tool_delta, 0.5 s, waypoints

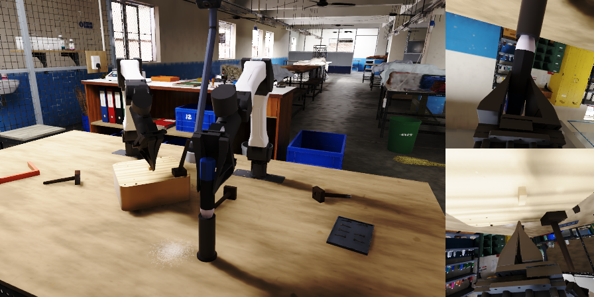R -215 353 907, 37 80 -47, 78 0 62, 0. L -30 285 615, -30 43 -85, 94 0 -33, 33. Camera 1220, 0 30 95, 100 -2 0

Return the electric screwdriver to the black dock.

R500500500500500500500 L501499501500500500517
